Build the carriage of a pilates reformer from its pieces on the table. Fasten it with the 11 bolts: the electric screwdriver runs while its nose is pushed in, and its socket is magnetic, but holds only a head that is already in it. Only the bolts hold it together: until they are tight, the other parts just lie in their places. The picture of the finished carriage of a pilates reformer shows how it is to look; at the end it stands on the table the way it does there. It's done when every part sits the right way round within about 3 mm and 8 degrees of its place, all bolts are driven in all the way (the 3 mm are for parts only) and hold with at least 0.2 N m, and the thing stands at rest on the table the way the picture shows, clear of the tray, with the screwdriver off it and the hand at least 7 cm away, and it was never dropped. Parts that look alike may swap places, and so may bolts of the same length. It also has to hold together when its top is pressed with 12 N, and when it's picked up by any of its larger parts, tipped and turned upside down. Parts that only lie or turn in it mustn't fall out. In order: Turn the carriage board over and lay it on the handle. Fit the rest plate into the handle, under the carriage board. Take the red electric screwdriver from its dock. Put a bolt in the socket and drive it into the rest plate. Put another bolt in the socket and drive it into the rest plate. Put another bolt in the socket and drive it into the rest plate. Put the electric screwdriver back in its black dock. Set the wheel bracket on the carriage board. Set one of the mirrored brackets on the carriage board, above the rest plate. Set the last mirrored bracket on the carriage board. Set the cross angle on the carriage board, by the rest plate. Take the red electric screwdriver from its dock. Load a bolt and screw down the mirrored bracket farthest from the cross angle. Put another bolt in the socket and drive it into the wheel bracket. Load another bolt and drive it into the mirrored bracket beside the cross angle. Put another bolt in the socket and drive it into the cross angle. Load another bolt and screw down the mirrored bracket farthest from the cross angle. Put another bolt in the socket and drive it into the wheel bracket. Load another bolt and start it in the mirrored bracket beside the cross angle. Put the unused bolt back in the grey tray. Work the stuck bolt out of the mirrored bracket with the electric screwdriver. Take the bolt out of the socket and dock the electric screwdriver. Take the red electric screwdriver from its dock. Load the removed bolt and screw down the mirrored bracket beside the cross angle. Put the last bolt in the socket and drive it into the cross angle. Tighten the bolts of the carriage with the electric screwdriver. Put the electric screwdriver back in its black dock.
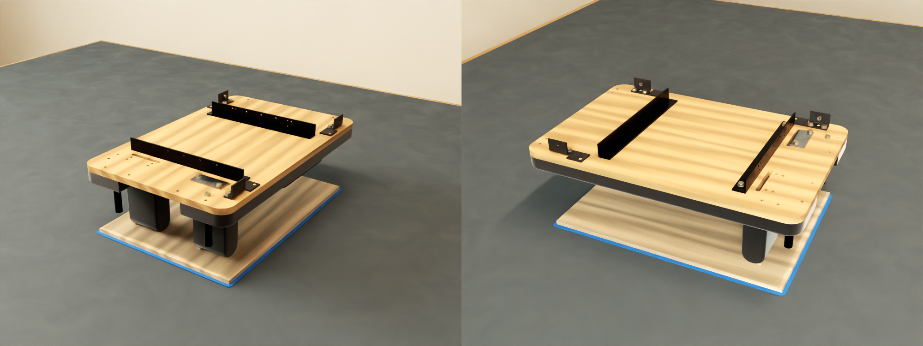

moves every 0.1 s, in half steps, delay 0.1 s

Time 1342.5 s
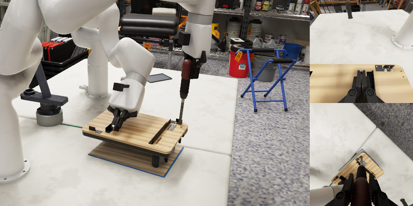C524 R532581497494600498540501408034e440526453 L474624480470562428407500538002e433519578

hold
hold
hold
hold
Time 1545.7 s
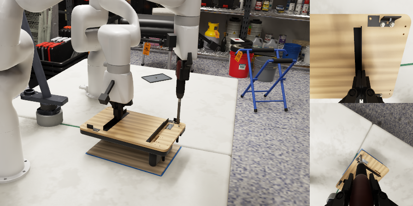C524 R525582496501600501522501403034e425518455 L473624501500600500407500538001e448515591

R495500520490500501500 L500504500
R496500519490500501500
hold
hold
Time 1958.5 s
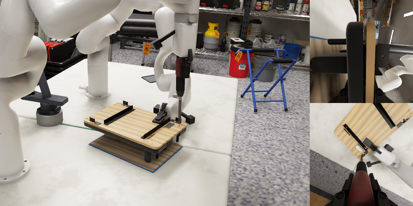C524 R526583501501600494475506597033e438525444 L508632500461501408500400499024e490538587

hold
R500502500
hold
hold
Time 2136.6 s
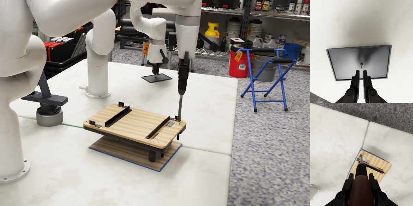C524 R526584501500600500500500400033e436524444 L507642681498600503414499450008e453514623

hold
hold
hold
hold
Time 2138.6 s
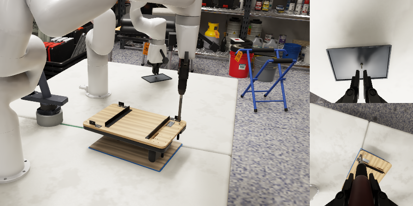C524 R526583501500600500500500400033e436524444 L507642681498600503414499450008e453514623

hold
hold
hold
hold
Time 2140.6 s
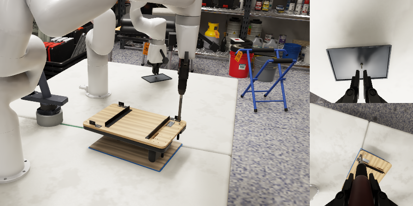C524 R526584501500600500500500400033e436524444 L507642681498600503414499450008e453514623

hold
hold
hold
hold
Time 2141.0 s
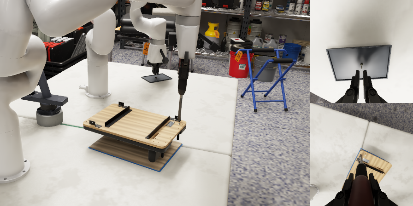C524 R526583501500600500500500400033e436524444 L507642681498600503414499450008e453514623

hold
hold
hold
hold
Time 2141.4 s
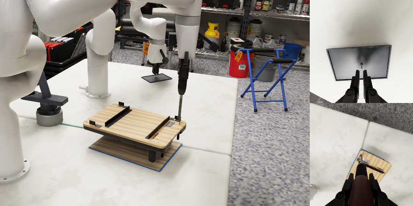C524 R526584501500600500500500400033e436524444 L507642681498600503414499450008e453514623

hold
hold
hold
hold
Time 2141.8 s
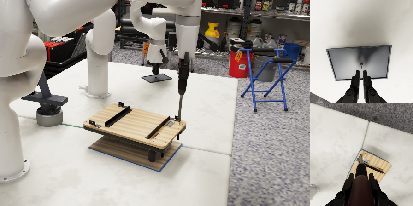C524 R526583501500600500500500400033e436524444 L507642681498600503414499450008e453514623

R500500500 L500502500
R500502500 L500506500
R500504500 L497514501
R500506500 L497518501500498500500
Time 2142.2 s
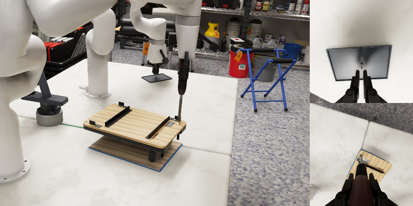C524 R526584501500600500500500400033e437524444 L507644681498600503414499450008e454514623

R500510500 L497520501
R500512500 L499518502
R500512500 L498516499
R498514499 L499512497
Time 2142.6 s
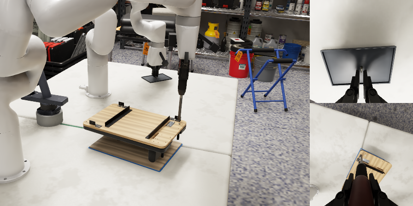C524 R526584501500600500500500400033e437524444 L506648681498600503414499449008e457515625

R499516497 L501508498
hold
hold
R498512499
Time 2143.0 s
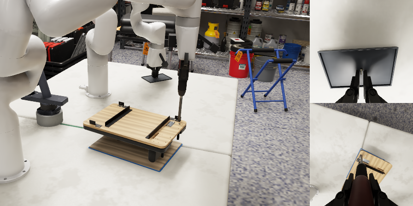C524 R526585501500600500500500400033e437524444 L506648681498600502414500449008e457515625

L498506499500500500495
hold
hold
hold
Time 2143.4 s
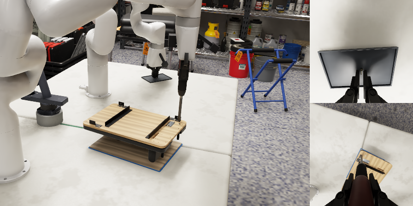C524 R526585501500600500500500400033e437524444 L506648681498600502414500449003e457515625

L500500500
hold
R498512499
L500504500
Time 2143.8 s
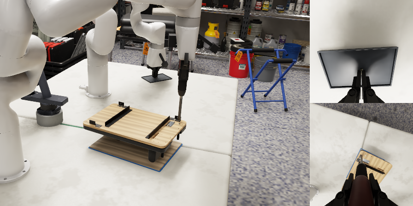C524 R526585501500600500500500400033e437524444 L506648681498600502414499449002e457515625

hold
hold
R498512499 L500502500
L500498500
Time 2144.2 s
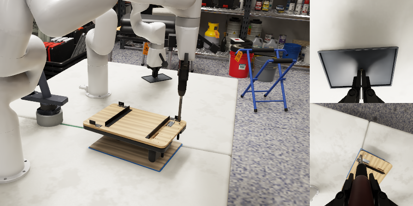C524 R526585501500600500500500400033e437524444 L506648681498600502414500449002e457515625

L500490500
R499512497 L501478498
L503474499
L502480501
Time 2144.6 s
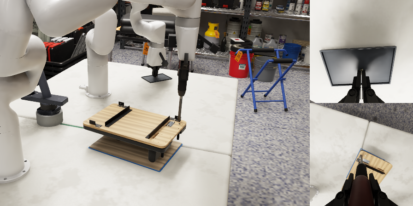C524 R526585501500600500500500400033e437524444 L506644681498600503414500449002e454514624

L499488502
R498512499
hold
hold
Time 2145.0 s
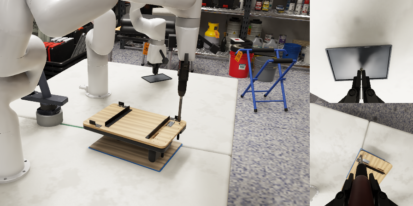C524 R526585501500600500500500400033e436524444 L506643681498600502414500449002e453514623

hold
hold
hold
hold
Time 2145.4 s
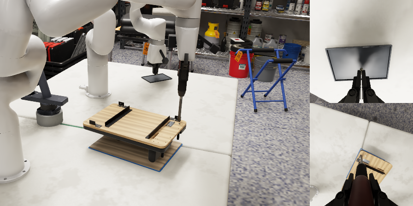C524 R526585501500600500500500400033e436524444 L506643681498600502414500449002e453514623

hold
hold
hold
hold
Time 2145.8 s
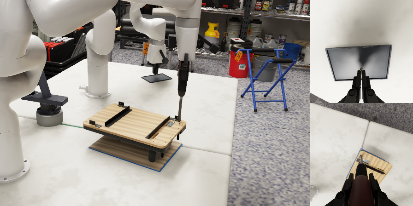C524 R526585501500600500500500400033e436524444 L506643681498600502414499449002e453514623

hold
hold
hold
hold
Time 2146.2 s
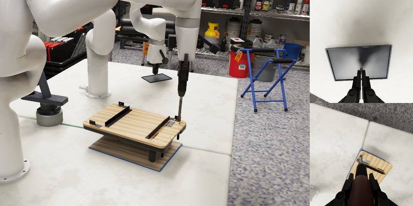C524 R526585501500600500500500400033e436524444 L506643681498600502414499449002e453514623

hold
hold
hold
hold
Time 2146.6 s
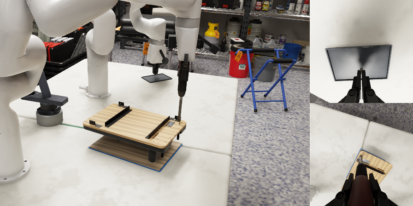C524 R526585501500600500500500400033e436524444 L506643681498600502414499449002e453514623

hold
hold
hold
hold
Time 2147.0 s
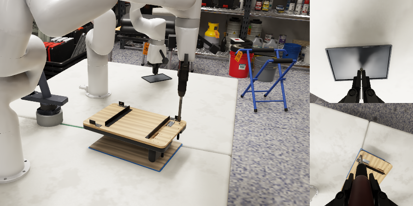C524 R526585501500600500500500400033e436524444 L506643681498600502414500449002e453514623

hold
L500498500
L501490498
L500482496
L498474483497504498500
L496474463490508497500
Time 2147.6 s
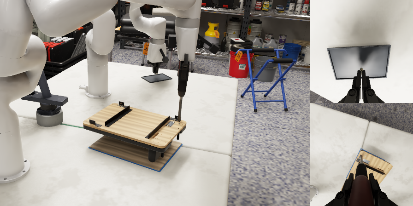C524 R526585501500600500500500400033e436524444 L506640680498600502414500449002e450513621

L499474442487512495500
R501510498 L498476418482514492500
R500510500 L497480404478516490500
L498486395475518491500
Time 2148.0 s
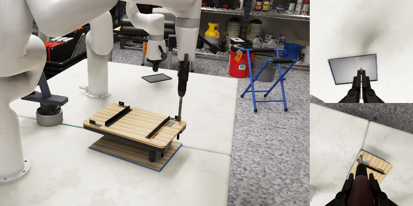C524 R526585501500600500500500400033e437524444 L506635664504599490409500458002e438511616

L497486392473520491500
R498510499 L496484390473522491500
L495486391473520491500
L497486388472520493500
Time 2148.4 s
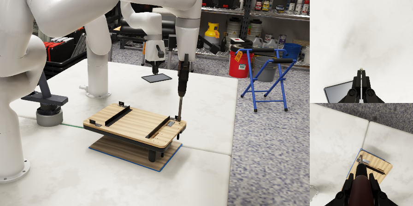C524 R526585501500600500500500400033e437524444 L506632644507596474404499471002e428512613

R498510499 L499486389471520495500
L500486392471520495500
L499486393472520496500
R498512499 L499484389471520498500
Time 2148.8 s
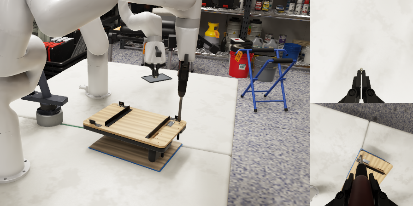C524 R526585501500600500500500400033e437524444 L506629621506589454401499485002e423513613

L497486388471520498500
L495486387470520499500
R499512497 L496484390470520499500
L498482391469520501500
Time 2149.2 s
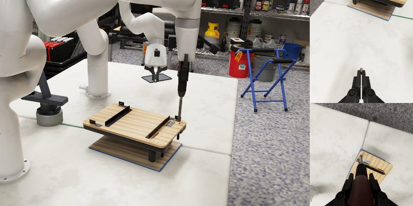C524 R526586502500600500500500400033e436524444 L505626597499578438400499500002e425512616

L497482392471518502500
R498512499 L494484393470518504500
R498512499500500500500 L497484392470520504500
L498484391472520505500
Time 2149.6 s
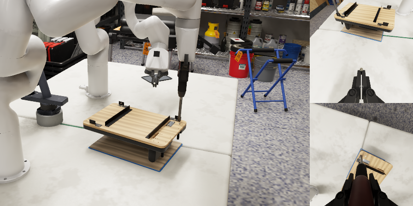C524 R526586501500600500500500400033e436524444 L505622575488564424401499515002e435511615

L500484392474518506500
L496486390473520507500
L494488389472520509500
L494488393474518508500
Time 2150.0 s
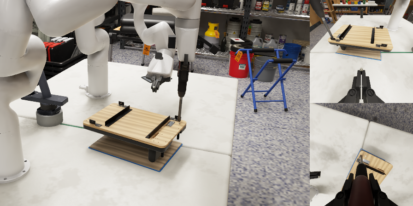C524 R526586502500600500500500400033e436524444 L504619549472545415405499531002e450512609

L495486391473520510500
L498486395473518510500
L496488406478516510500
L496490415481516510500
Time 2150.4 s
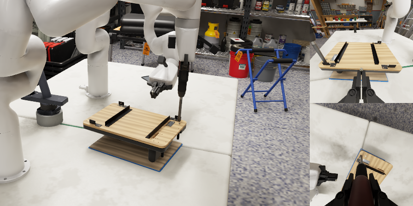C524 R526586502500600500500500400033e436524444 L504616529459529414410499543002e464517600

R498508499 L497492436484512507500
R498504499 L496496454489508507500
R498500499 L499496477
R500500500 L500498491
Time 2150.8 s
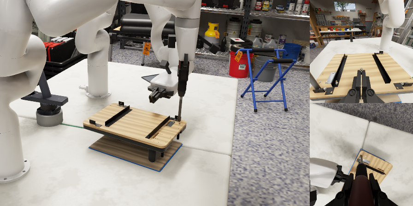C524 R526585501500600500500500400033e436524444 L503615517451519415414499550002e471521595

R500500500
hold
hold
R500500500
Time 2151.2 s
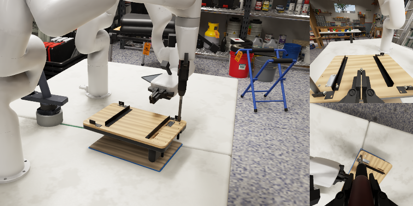C524 R526585501500600500500500400033e436524444 L503614516451518415413499550002e471521595

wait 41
R500502500
R500504500
R500508500
R500512500
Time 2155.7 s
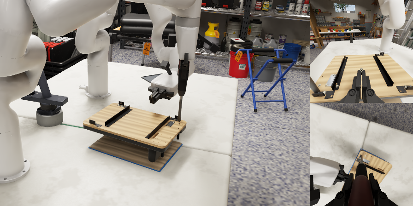C524 R526585501500600500500500400033e436524444 L503614516451518415413499550002e471521595

R500514500
R500514500
hold
R498512499
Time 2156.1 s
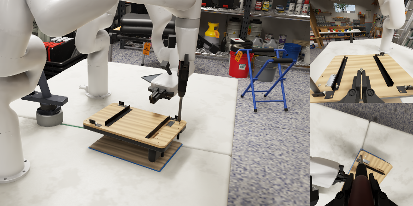C524 R526586502500600500500500400033e437524444 L503614516451518415413499550002e471521595

hold
hold
R501512498
hold
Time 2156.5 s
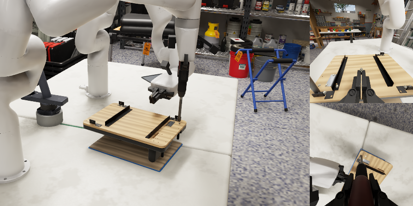C524 R526586502500600500500500400033e436524444 L503614516451518415413499550002e471521595

R499512497
R498514499
hold
R498512499
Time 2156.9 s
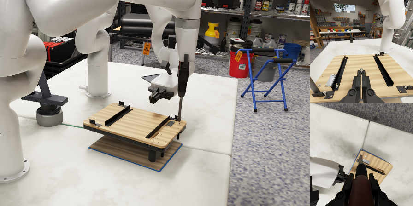C524 R526586502500600500500500400033e436524444 L503614516451518415413499550002e471521595

R498508499
R498504499
R498498499
R500496500
